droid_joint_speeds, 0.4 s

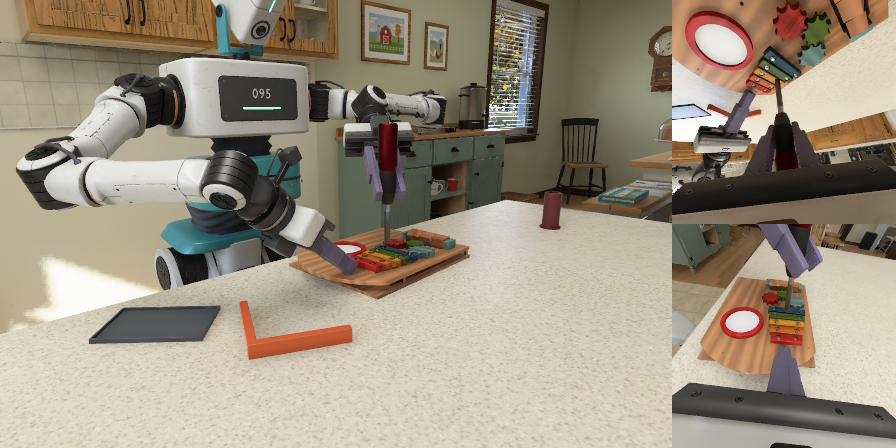R joints 59 42 -62 82 -69 66 -65, 526 -87 40, 2 77 -64, 100 -2 0, 0. L joints 83 39 -85 121 -138 57 -123, 536 5 155, 66 -48 -58, 59 81 0, 29. Torso joints 256. Base. Camera 1026 -543 283, -73 63 -25, 66 75 -2

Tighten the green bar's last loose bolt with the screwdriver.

[0.00, 0.00, 0.00, 0.00, 0.00, 0.00, 0.00, 0.99, -0.02, 0.02, 0.01, 0.19, -0.08, 0.13, 0.13, 1.00, 0.000, 0.000, 0.000, 0.000]
